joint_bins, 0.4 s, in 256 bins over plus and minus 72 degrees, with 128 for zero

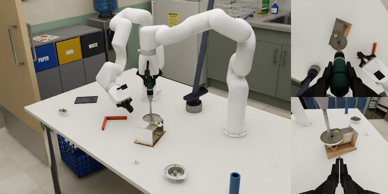R joints -3 4 5 147 77 64 -146, 403 -131 122, 0 88 -47, 100 0 -2, 2. L joints 49 -6 -1 112 0 74 88, 365 2 302, 0 0 -100, 65 -76 0, 33. Camera 1446 1161 953, -61 -67 -42, -73 69 -5

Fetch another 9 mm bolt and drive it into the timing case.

128 128 128 128 128 128 128 0 128 128 128 123 128 133 128 0
